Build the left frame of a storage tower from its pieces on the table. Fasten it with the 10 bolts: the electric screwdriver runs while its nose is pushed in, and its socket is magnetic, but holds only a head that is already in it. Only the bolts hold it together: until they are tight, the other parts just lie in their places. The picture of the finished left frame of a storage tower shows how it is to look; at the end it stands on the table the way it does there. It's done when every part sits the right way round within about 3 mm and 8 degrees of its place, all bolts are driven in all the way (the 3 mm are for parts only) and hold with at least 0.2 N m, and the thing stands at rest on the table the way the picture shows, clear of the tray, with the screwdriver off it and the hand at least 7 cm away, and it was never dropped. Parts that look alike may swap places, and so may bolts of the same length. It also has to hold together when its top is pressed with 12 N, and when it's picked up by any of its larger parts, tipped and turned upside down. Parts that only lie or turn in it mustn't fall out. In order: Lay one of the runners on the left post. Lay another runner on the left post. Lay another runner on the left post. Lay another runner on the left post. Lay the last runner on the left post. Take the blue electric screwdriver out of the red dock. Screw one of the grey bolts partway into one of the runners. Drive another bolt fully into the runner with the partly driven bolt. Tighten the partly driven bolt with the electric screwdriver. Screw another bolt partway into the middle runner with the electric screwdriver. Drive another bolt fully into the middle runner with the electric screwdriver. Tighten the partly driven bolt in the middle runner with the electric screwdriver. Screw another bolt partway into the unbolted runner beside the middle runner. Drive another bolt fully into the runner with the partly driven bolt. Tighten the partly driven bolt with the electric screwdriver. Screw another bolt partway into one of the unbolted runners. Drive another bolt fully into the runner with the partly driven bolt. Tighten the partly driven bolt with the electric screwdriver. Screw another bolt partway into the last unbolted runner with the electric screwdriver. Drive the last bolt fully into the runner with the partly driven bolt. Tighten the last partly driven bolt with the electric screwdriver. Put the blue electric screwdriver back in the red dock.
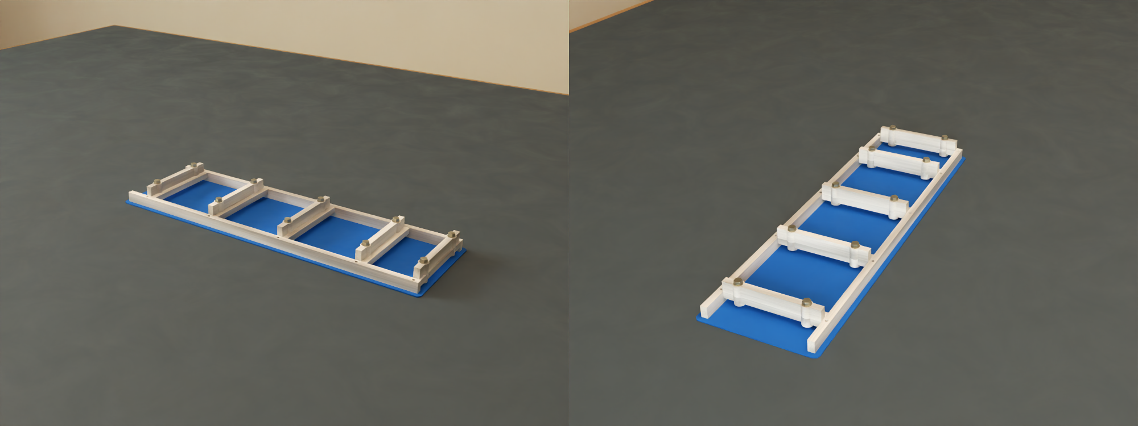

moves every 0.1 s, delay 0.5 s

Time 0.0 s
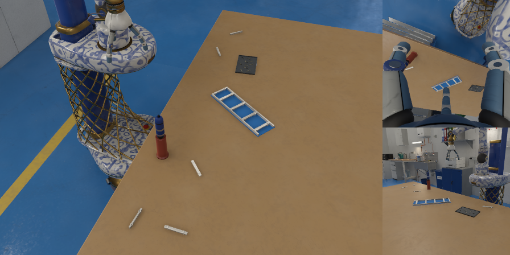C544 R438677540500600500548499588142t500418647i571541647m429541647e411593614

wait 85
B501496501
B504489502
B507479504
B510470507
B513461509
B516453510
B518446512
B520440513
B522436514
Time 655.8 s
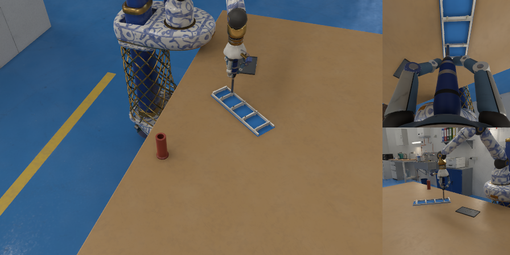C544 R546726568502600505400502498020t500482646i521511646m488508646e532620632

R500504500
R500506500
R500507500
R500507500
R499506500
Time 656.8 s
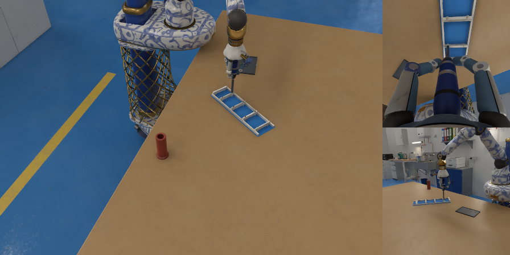C544 R546727568502600505400502498020t500483646i521511646m488508645e533620632

hold
hold
hold
hold
hold
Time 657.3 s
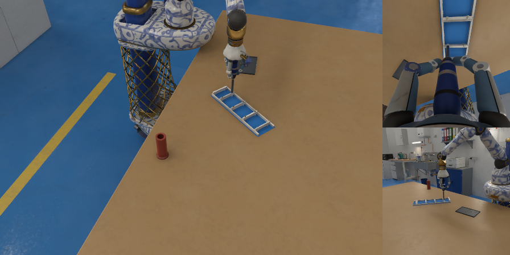C544 R546727568502600505400502498020t500482646i521511646m488508645e533620632

hold
R500509500
hold
hold
hold
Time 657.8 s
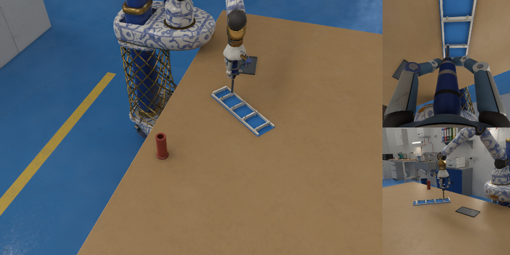C544 R546728568502600505400502498020t500483646i520511646m488507645e533620632

Ri459482471
R500509499
hold
hold
hold
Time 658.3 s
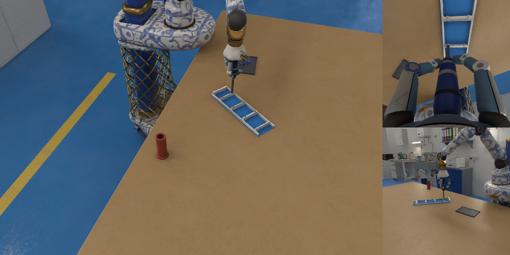C544 R546728568502600505400502498020t500483645i524508646m491510645e533620631

hold
hold
hold
hold
hold
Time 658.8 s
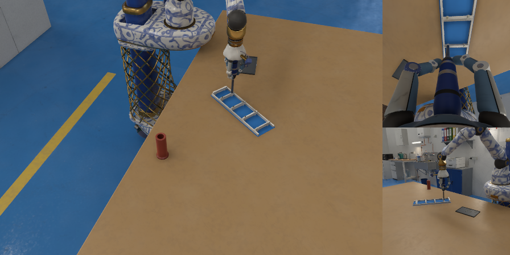C544 R546728568502600505400502498020t500483646i522510646m489508645e533620631

hold
hold
hold
hold
hold
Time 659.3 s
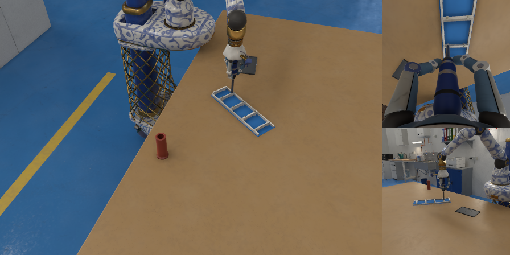C544 R546728568502600505400502498020t500483646i522510646m489508645e533620631

hold
hold
R500508499
R500505500
R500502500
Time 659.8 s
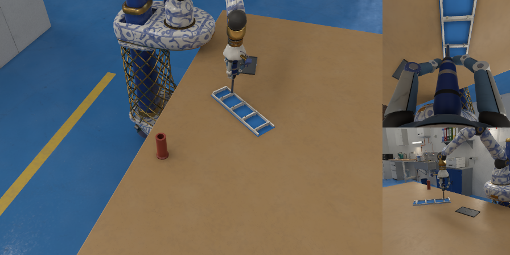C544 R546728568502600505400502498020t500483646i522510646m489508645e533620631

R500499500
R499499500
Rm532480470
R500501499
hold
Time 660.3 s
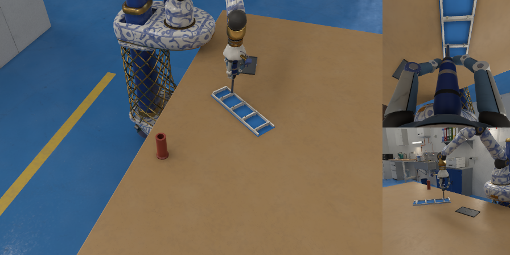C544 R546728568502600505400502498020t500483646i522510646m489508645e533620632

hold
hold
hold
hold
R502501502498500502500
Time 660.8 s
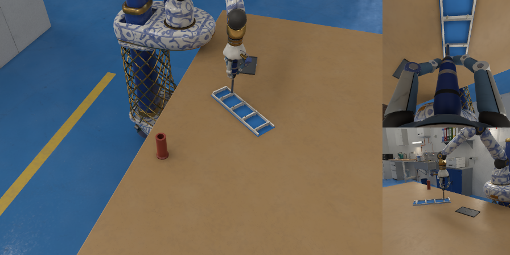C544 R546727568502600505400502498020t500482646i522510646m489508645e532620632

R506501505495500506500
R510502508492500510500
R514503511489500514500
R516504513487500516500
R517505514487500517500
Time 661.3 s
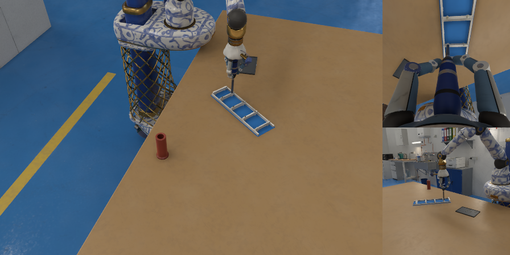C544 R546727568502600505400502498020t500482646i522510646m489508646e532620632

R517505514487500516500
R517505513487500516500
R513503511489500513500
hold
R501500501
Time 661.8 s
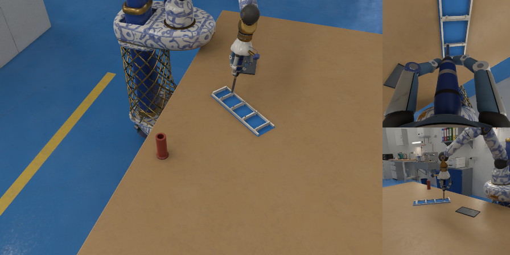C544 R551727572484598491401483499020t500482646i522510646m489508646e542622643

R499500499500500501500
hold
hold
Re502503503
hold
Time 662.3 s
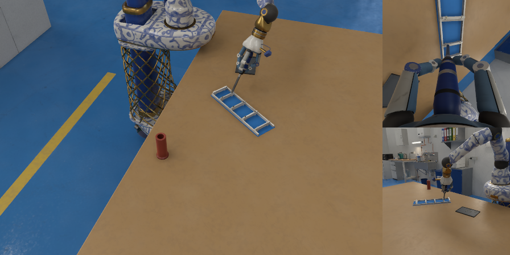C544 R558729577462589474408462504020t500482646i522510646m489507646e556631658

hold
hold
Rm532481470
hold
hold
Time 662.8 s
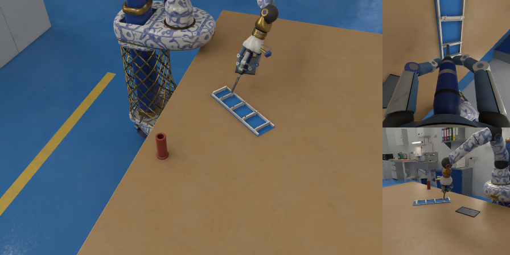C544 R557730577461589474408461504020t500482646i522510646m489507646e557632658

hold
hold
hold
R500496501
R500492501e500492500
R500491500
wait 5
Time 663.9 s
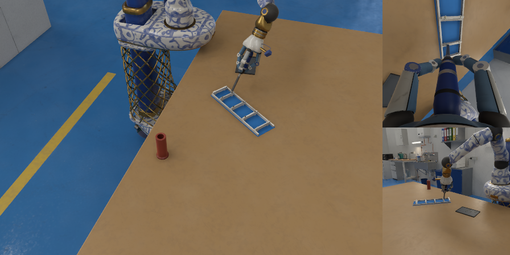C544 R557729577461589474408461504020t500483646i522510646m489508646e557631659

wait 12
Ri461479471
Rm533481470
hold
hold
hold
hold
hold
hold
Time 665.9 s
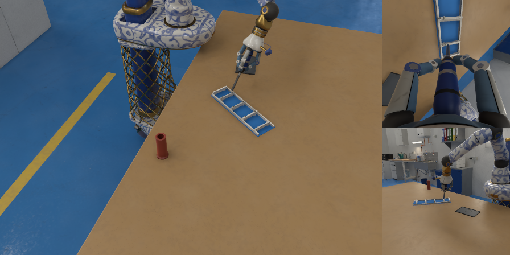C544 R557727577461589474408461504020t500482646i522510646m489508646e557630659

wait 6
R500499501
R501497505
R503494510
R505491518502499499500
R507490526504497498500
R506490533507495496500
R506491536509494494500
R505492537511492493500
R505493537511491492500
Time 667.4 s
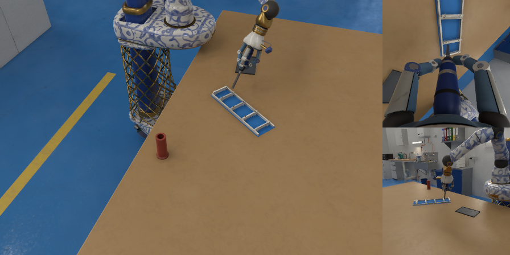C544 R558726579461589474408461504020t500483646i522510646m489508646e556629660

R505494537511491492500
R504495537511491492500
R503496536512490491500
R503497536511490490500
R502499533510491491500
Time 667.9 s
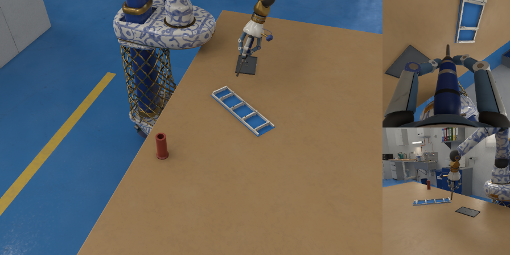C544 R562722597473595483405471489020t500483646i522510646m489508646e547618667

R501502530508492492500
R501507523506495494500
R502511516504497496500
R502514510503498498500
R501514507
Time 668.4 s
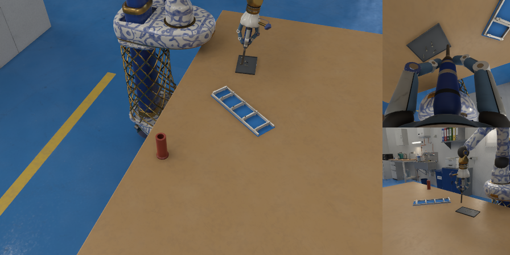C544 R565720617491600498406491469020t500483646i522510646m489508646e533607668

R500510504m533482470
R500506502
hold
hold
hold
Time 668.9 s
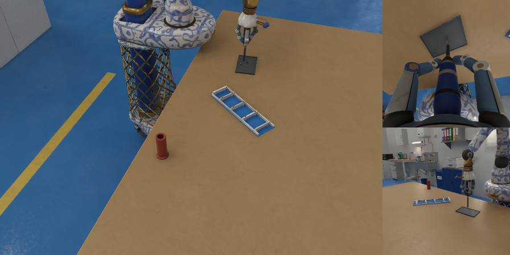C544 R566725626498600505408501461020t500483646i522510646m489508646e529605666

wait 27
R501499500
R502499499
R504499498
R505500496
R505501496
R504502497
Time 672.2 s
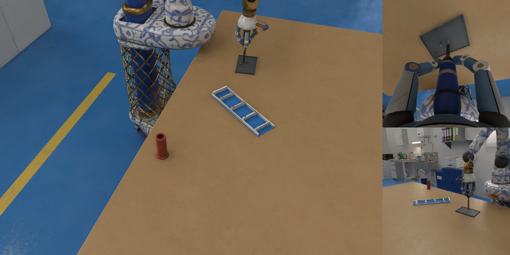C544 R567728627499600506408501461020t500483646i522510646m490508646e531606666

R502502499
hold
hold
Ri461480471
hold
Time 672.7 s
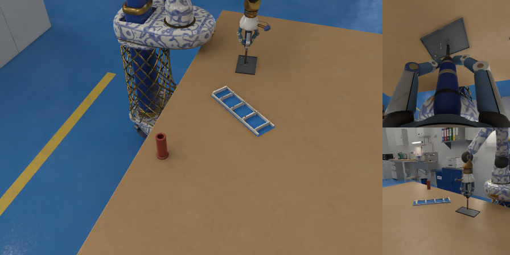C544 R569728626499600506408501461020t500483646i522510646m490508646e533607665

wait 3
R500500500
hold
R499500500
R499500500
R500500500
hold
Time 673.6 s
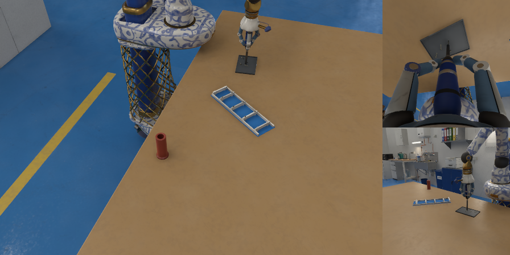C544 R569729626499600506408501461020t500483646i522510646m490508646e533608665

R500500500
R500501500
R500501500t500528482
R500499500
hold
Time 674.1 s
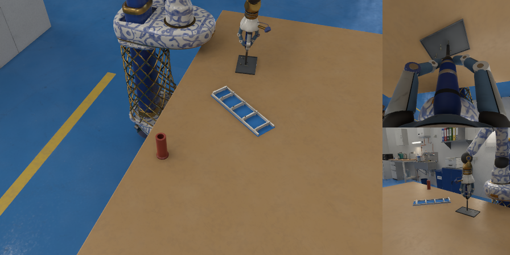C544 R569730626499600506408501461020t500483646i522510646m490508646e534608665

hold
hold
hold
hold
hold
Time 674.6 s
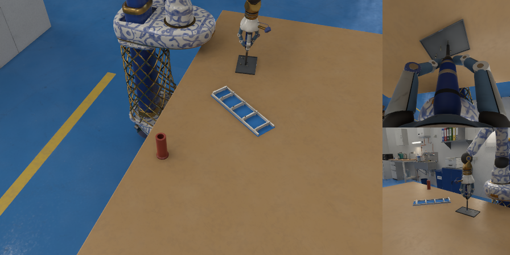C544 R569730626499600506408501461020t500483646i522510646m489508646e534608665

hold
R500500499500496500500
R501500499500492500500
R502500498500488500500i461479471
R502500497499484500500
R502500497499482500500
R502500497500482500500
R503500497500482500500
R503500496500482500500
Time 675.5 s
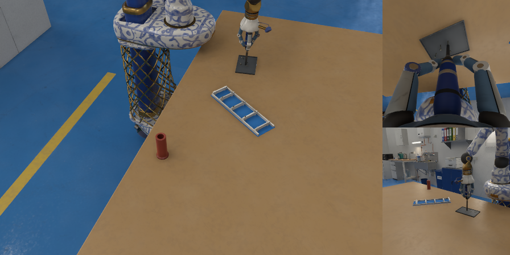C544 R569730625498600505410501456020t500483646i522510646m489508645e534608665

R503500497500482500500
R503500499500482500500
R505500505500482500500
R506500511500482500500
R508500515500482499500
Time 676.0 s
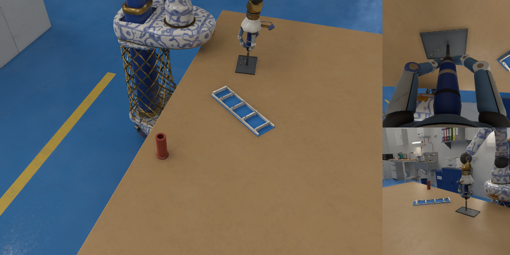C544 R570730624497600504428501431020t500483646i522510646m489508645e534609663

R508500515500482499500
R508500516501482500500
R508500516501482500500
R508500516500482500500
R508500515500483500500
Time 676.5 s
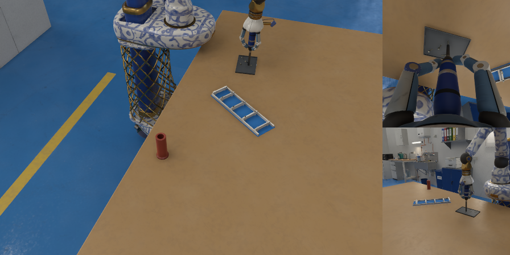C544 R572730625495600503454500411020t500483646i522510646m490508645e534609662

R507500513500486500500
R505500509500490500500
R502500505
R501500502501498500500
hold
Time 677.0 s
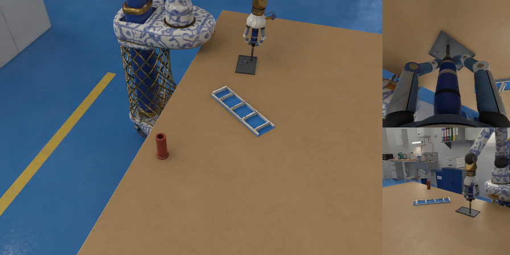C544 R576730633495600501485501401020t500483646i522510646m490508645e534608664

hold
hold
hold
hold
hold
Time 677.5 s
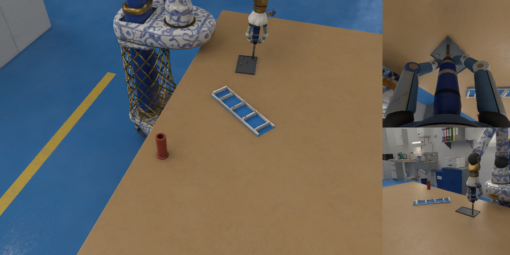C544 R579730637495600500501500400020t500483646i522510646m490508645e534608665

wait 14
Rt500528483
R500500500500501500500
R501500501500502500500
R503500502500503500500m534483470
R504500503
R504500503500501500500
R503500502
hold
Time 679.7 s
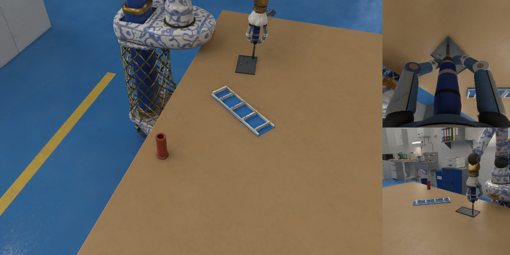C544 R579730638495600501500501400020t500483646i522510646m490508645e534608665

hold
hold
hold
hold
hold
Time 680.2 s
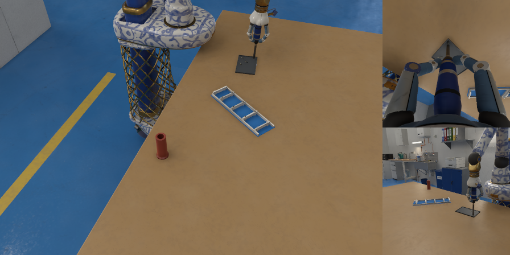C544 R580730639495600501498501400020t500483646i522510646m490508645e535609666

R500499500
R500497500
R497495498501500498500
R494494496503500495500
R489496492507499490500
R483498489510499486500i460480471
R478502485513499482500
R476507483514499479500
R475510482515499477500
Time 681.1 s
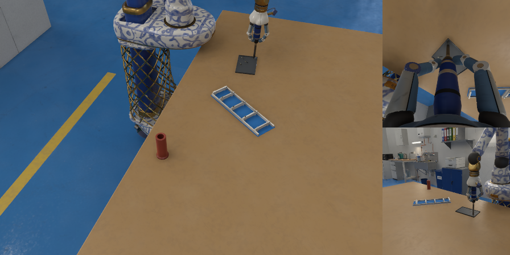C544 R580729638497600502498502400020t500483646i522510646m490508646e534608666

R475512483515499477500
R477514484515499476500
R479517484515499476500m533482469
R480520485515499476500
R482522487514499476500
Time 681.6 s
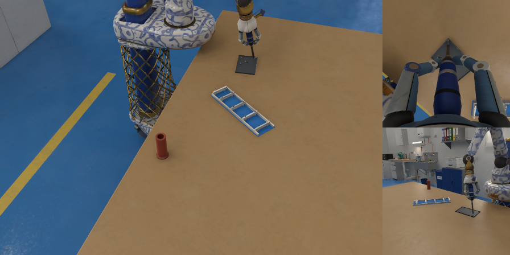C544 R571730632526594521503521402020t500483646i522510646m490508646e522604651

R486522490512500479500
R489520493510500482500
R492516496507500488500
R495512498505500493500
R498508500i461479471
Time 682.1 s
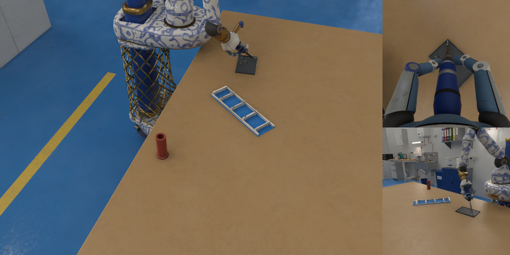C544 R560738625560568542518540410020t500483645i522510646m490508645e512615620

R499504499
Rm534483469
hold
hold
hold
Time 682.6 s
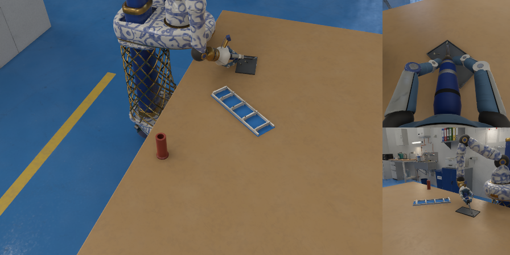C544 R556747623574545550529546416020t500483645i522510646m489508645e503637599

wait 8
R500500500
R500501500
hold
hold
hold
hold
hold
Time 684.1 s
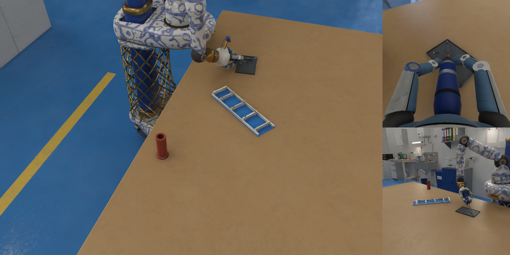C544 R556747622574545550529546416020t500483645i522510646m490508645e503639598

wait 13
B500501500
B501504500
B502507500
B502508500
B501506500
hold
B502502500
R500500500
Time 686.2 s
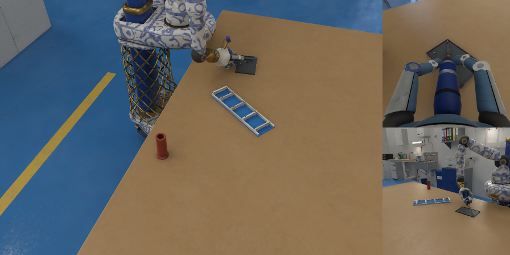C544 R557748623574545550529546416020t500483645i522510646m490508645e504639598

B502502500
Ri460480470
hold
hold
hold
